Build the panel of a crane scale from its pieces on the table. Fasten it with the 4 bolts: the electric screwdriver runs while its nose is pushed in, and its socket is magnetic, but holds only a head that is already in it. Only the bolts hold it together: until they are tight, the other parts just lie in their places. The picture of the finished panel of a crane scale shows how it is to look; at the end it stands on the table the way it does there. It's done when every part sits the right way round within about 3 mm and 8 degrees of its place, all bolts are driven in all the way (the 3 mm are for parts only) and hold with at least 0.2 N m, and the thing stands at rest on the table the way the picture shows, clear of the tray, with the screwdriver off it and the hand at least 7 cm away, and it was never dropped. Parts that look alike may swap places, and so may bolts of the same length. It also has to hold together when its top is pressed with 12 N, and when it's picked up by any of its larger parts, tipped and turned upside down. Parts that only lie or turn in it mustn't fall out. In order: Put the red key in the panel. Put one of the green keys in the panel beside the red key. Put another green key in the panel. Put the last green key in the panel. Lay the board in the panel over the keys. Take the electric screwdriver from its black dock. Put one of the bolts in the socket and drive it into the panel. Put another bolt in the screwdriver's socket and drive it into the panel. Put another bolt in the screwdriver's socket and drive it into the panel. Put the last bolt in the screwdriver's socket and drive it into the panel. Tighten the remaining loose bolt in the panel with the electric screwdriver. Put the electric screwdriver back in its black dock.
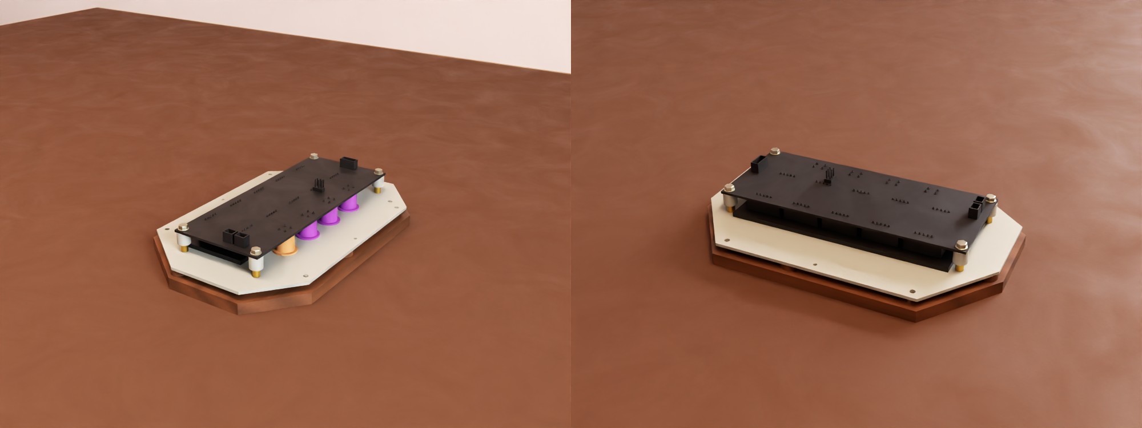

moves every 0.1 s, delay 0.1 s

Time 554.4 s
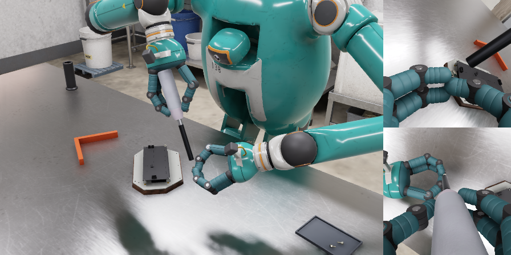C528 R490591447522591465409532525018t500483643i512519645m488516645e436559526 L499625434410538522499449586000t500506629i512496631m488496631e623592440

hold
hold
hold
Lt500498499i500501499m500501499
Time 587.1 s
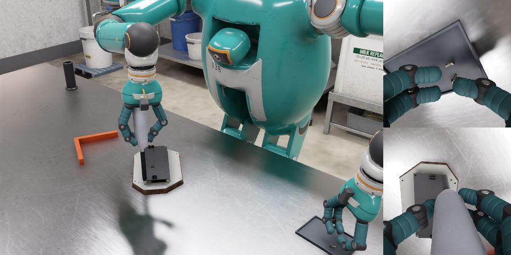C528 R468614455494600498403494477018t500483643i512519645m488516645e442569524 L572646404478597509515513402010t500514629i512487631m488487631e634547436

R499504500
hold
hold
hold
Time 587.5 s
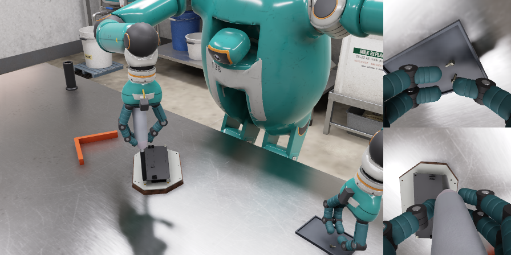C528 R468614455494600498403494477018t500483643i512519645m488516645e442569524 L572646404478597509515513402010t500514629i512487631m488487631e634547436

R499504501
hold
hold
R500504500
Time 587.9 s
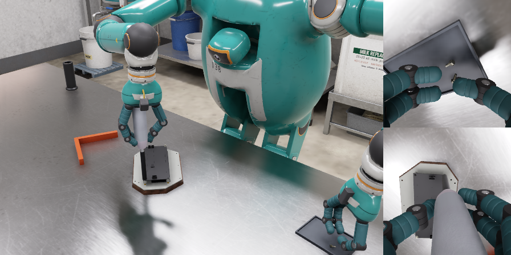C528 R468615455494600498403494477018t500483643i512519645m488516645e442569524 L572646404478597509515513402010t500514629i512487631m488487631e634547436

hold
hold
R499504500
hold
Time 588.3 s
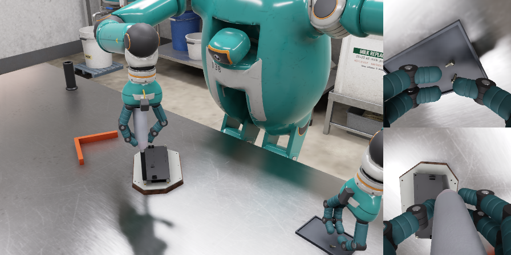C528 R468615455494600498403494477018t500483643i512519645m488516645e442569524 L572646404478597509515513402010t500514629i512487631m488487631e634546436

Rt500526486
hold
hold
Re532558498
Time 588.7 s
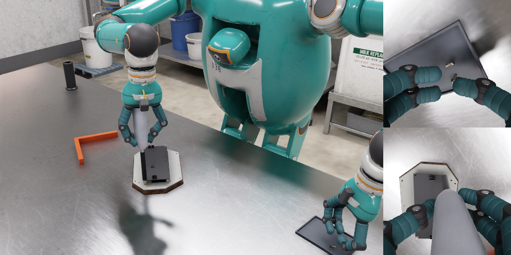C528 R468614455493600497403493477018t500483643i512519645m488516645e442569524 L572646404478597509515513402010t500514629i512487631m488487631e634547436

R499503501
R498503503e515528500
R498499502500501500500
R497499502498501498500e491497506
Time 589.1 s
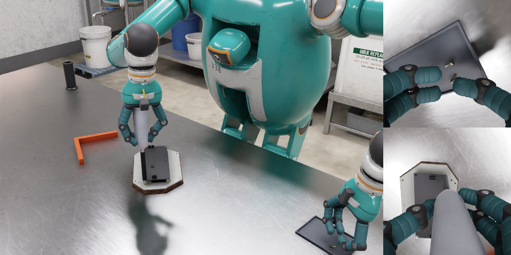C528 R468614455494600498403494477018t500483643i512519645m488516645e449582523 L572646404478597509515513402010t500514629i512487631m488487631e634546436

R494500504496500496500e485498513
R491501507494500493500e479500520
R489502509492500491500e476503527
R487503511491500489500e475505533
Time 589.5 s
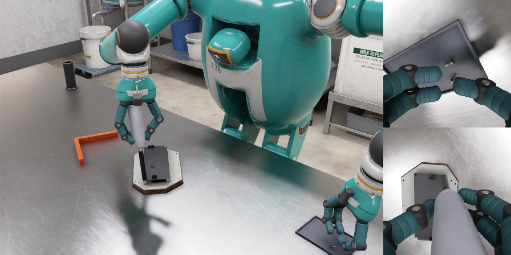C528 R465614458504599489403501478018t500483643i512519645m488516645e441582531 L572646404478597509515513402010t500514629i512487631m488487631e634546436

R486504512490500488500e477509536
R486505512490500488500
R487506511490500489500
R489505509492500491500
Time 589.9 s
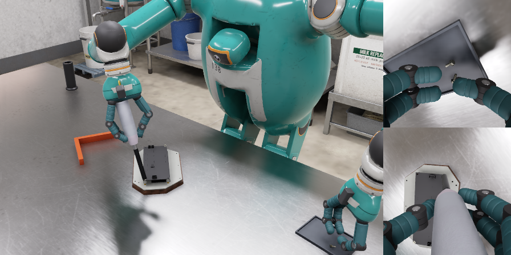C528 R460616463522594473404516476018t500483643i512520645m488516645e433587545 L572646404478597509515513402010t500514629i512487631m488487631e634546436

R492504507494500493500
R496503504
R498501502499500499500
R499498500
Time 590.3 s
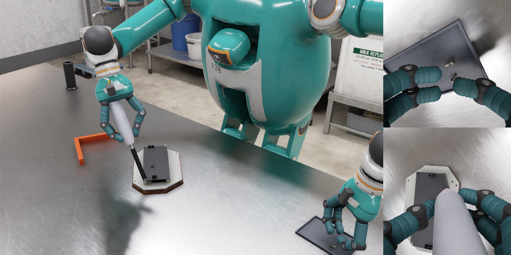C528 R458617464527591469405519475018t500483643i512520645m488516645e432591551 L572646404478597509515513402010t500514629i512487631m488487631e634546436

R501494499
R503488497502500503500
R506484494505500506500
R509483491508500509500
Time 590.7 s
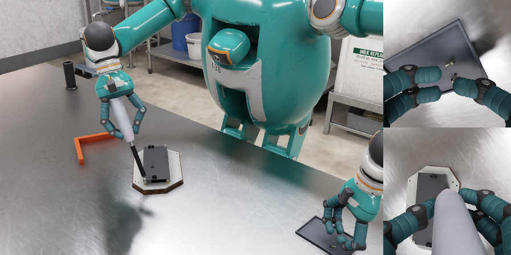C528 R459613463523593472404516476018t500483643i512520645m488516645e432587547 L572646404478597509515513402010t500514629i512487631m488487631e634546436

R513483489510500511500e506471466
R515484488511500512500e507464464
R515486488511500512500e510462465
R513489488510500512500e513464468
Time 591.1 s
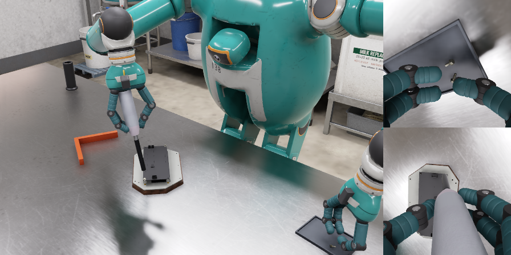C528 R464607458507599487403504477018t500483643i512520645m488516645e435573532 L572646404478597509515513402010t500514629i512487631m488487631e634546436

R511492490509500511500e514469473
R508495493507500508500e512477480
R505498496504500505500
R502498498
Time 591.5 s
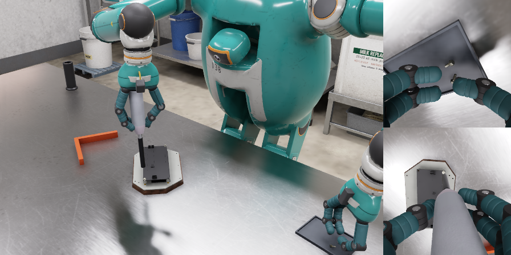C528 R468604455494600498403494477018t500483643i512520645m488516645e441563523 L572646404478597509515513402010t500514629i512487631m488487631e634546436

hold
hold
hold
hold
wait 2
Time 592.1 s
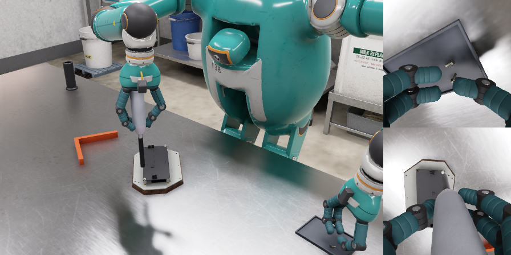C528 R468604455494600498403494477018t500483643i512520645m488516645e441563523 L572646404478597509515513402010t500514629i512487631m488487631e634546436

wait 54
L501501500t500499500i500501500m500501500
L504504500500501500500
L506507501500502500500
L504508501i500501500
L501507500
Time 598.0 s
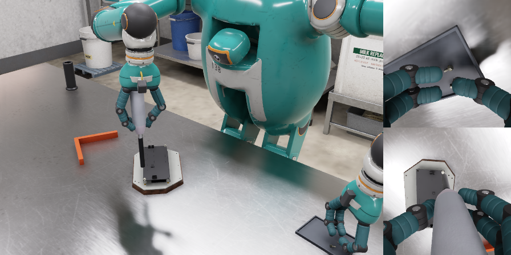C528 R468604455494600498403494477018t500483643i512520645m488516645e441563523 L574648404478597510513513402009t500513629i512487631m488488631e634547436

hold
hold
L500500500
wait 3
L500501500
L500502500
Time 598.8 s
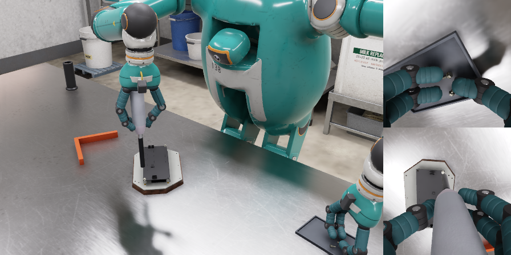C528 R468604455494600498403494477018t500483643i512520645m488516645e441563523 L574650404478597510513513402008t500513629i512488631m488488631e634548436

L500503500
hold
hold
hold
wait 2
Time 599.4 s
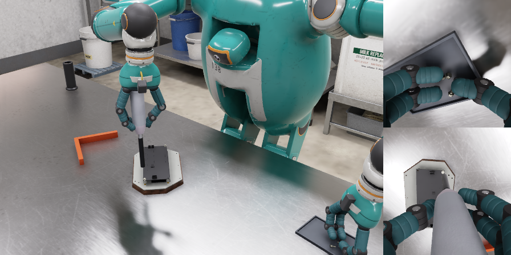C528 R468604455494600498403494477018t500483643i512520645m488516645e441563523 L574650404478597509513512402008t500513629i512488631m488488631e634548435

Lt500501501
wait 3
Lt500501502
Lt500495501i500505500m500505500
L500501501
L500501501t500495500i500505500m500506500
Lt500495500i500505500m500505500
Lt500499499i500501499m500502499
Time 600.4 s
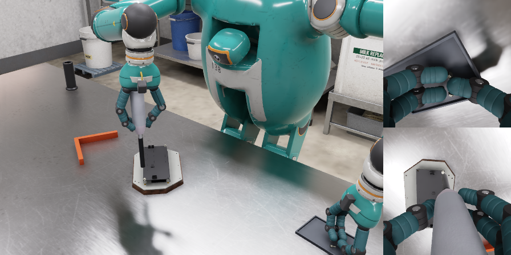C528 R468604455494600498403494477018t500483643i512520645m488516645e441563523 L574650404478597509513512402000t500507630i512493631m488494631e634548435

Lt500498498i500502498m500502498
hold
Lt500496498i500504499m500502499
Lt500496498i500505498m500502499
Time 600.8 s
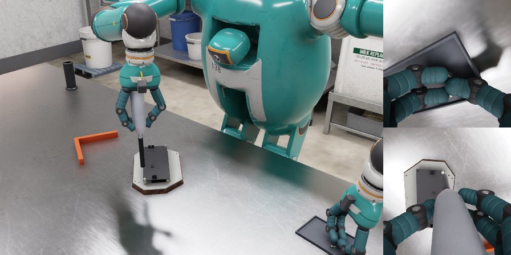C528 R468604455494600498403494477018t500483643i512520645m488516645e441563523 L574650404478597510513513402000t500507629i512493630m488495630e634549435

Lm500503499
Li500506497
hold
L500501500
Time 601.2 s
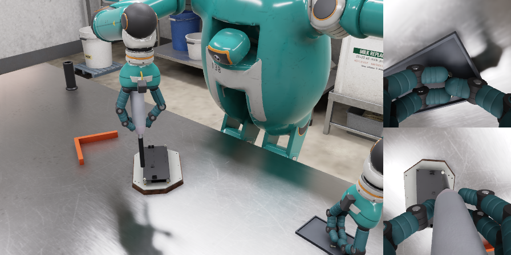C528 R468604455494600498403494477018t500483643i512520645m488516645e441563523 L574650404478597510513513402000t500507629i512493631m488497629e634549435

hold
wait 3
Le505509503
L500498500
L501493501
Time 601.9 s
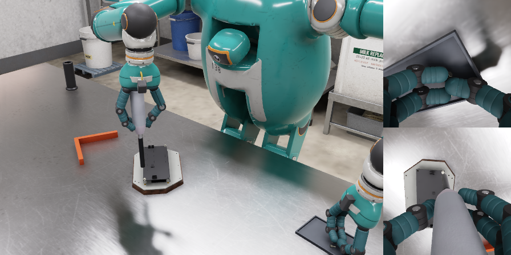C528 R468605455494600498403494477018t500483643i512520645m488516645e441564522 L574650404478597510513513402000t500507629i512493631m488497629e635551436

L499487500
L499484500t500496497
L500486500
hold
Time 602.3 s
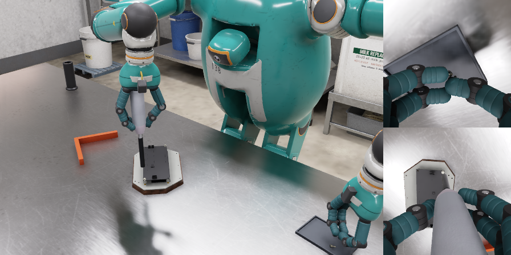C528 R468604455494600498403494477018t500483643i512520645m488516645e441563522 L573644404478597510513513402000t500507629i512493631m488497629e636546437

hold
hold
hold
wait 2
Lt500496498
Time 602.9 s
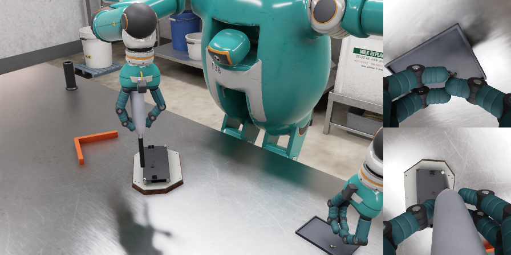C528 R468604455494600498403494477018t500483643i512520645m488516645e441563522 L573644404478597510513513402000t500507629i512493631m488497629e636546437

hold
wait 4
Li500506496
hold
hold
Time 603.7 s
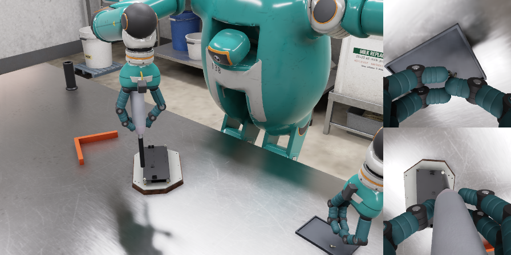C528 R468604455494600498403494477018t500483643i512520645m488516645e441563522 L574644404478597510513513402000t500507629i512493631m488497629e636546437

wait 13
Li500507496
hold
hold
Lt500498499i500504498
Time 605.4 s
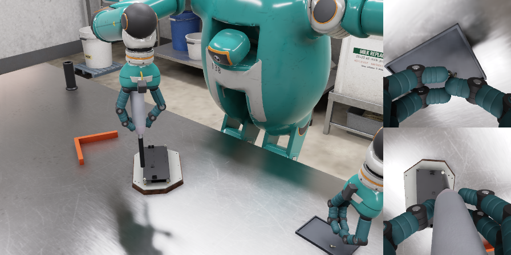C528 R468604455494600498403494477018t500483643i512520645m488516645e441563522 L574644404478597510513513402000t500507629i512493631m488497629e636546437

Lt500499500i500501500m500501500
Lt500501500i500499500m500499500
Lt500503500i500497500m500497500
Lt500504500i500495500m500496500
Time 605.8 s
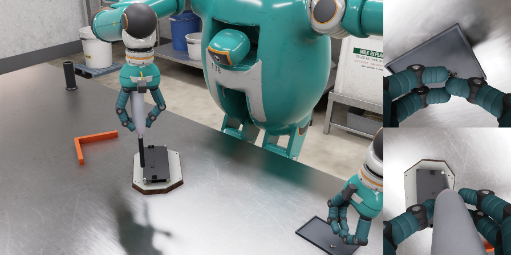C528 R468604455494600498403494477018t500483643i512520645m488516645e441563522 L574644404478597510513513402000t500507630i512493631m488496630e636546437

Lt500510500i500490500m500488500
Lt500511501i500490500m500487501
Lt500509500m500489501
hold
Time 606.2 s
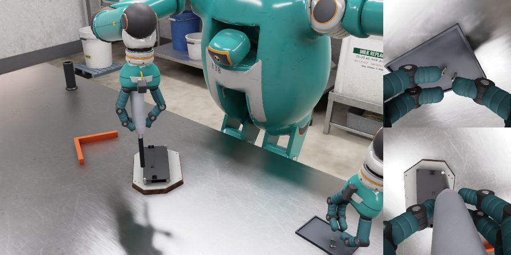C528 R468604455494600498403494477018t500483643i512520645m488516645e441563522 L574644404478597510513513402016t500517630i512483631m488485630e636546437

hold
hold
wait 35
L500500500500501500500t500495500i500504500m500503500
L500500500499504500500t500494500i500506500m500505500
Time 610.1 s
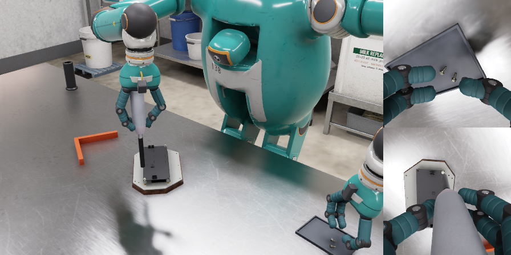C528 R468604455494600498403494477018t500483643i512520645m488516645e441563522 L574644404478597510513513402022t500520630i512481631m488481631e636546437

L500499500498509499500t500494500m500505500
L501499500495518499500t500496500i500506499m500505500
L501500500493525499500i500506499m500505500
L501501501493529498500t500497500i500506500m500505500
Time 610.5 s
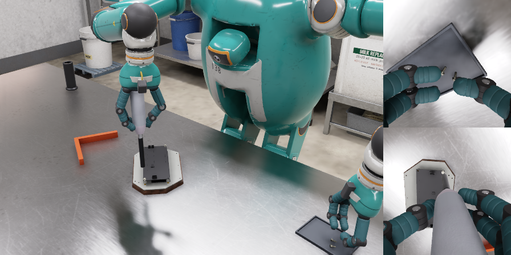C528 R468604455494600498403494477018t500483643i512520645m488516645e441563522 L574644404481598508488506401008t500514630i512489631m488488631e635546437

L501500501492531498500t500497500i500505500m500505500
L501500500492532498500t500496500i500505500m500505500
L502500500492532498500t500496500i500504500m500505500
L500501500493532497500t500496500m500504500
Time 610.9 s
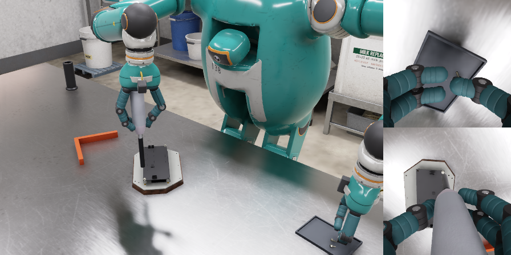C528 R468604455494600498403494477018t500483643i512520645m488516645e441563522 L575644404487599505449498414000t500510630i512494631m488493631e635547437

L500501500494532496500i500501500m500501500
L500501500495532496500t500498498i500503499m500502499
L500501500495532496500t500495496i500505497m500505497
L500502501495532496500t500492494i500507495m500508495
